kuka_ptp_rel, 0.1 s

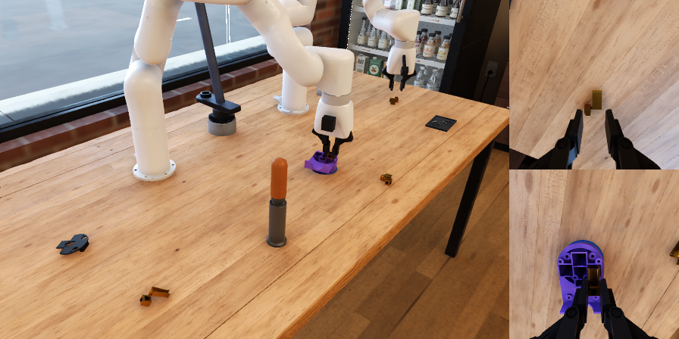R joints 52 20 -11 117 10 42 -71, 443 20 82, -1 5 -100, 97 26 0, 16. L joints 15 11 -66 138 17 38 -119, 320 662 83, 1 1 -100, -82 -58 -1, 31. Camera 1011 -902 645, -59 62 -51, 73 69 0

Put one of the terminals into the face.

R: PTP_REL {A1 -0.06, A2 0.25, A3 0.08, A4 0.10, A5 0.09, A6 -0.35, A7 -0.08}
R: GRIP(0.0)
